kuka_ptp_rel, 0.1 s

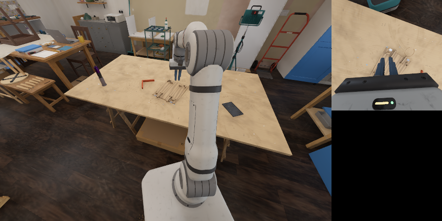R joints 11 24 83 0 73 -1, 612 -107 271, 0 1 -100, 19 98 1, 11. Torso joints 405. Base. Head -14 48. Camera 1 129 675, 65 -17 -74, -25 -97 0

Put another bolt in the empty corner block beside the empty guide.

PTP_REL {A1 -0.09, A2 0.49, A3 -0.50, A4 -0.19, A5 0.08, A6 -0.14}
SET_base({forward 18.1, left -0.7, turn_left -4.11})
